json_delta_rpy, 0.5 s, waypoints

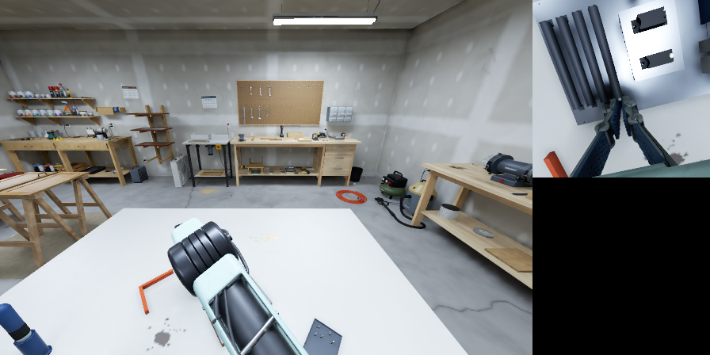R 522 396 37, 4 -4 -100, -78 -63 0, 6. Base. Camera 13 134 719, 93 0 -37, 0 -100 0

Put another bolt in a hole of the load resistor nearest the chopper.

{"arm": {"position": {"x": 1.0, "y": -0.6, "z": -1.5}, "rotation": {"roll": 0.1, "pitch": -0.4, "yaw": 0.0}, "grip": 0.15}}
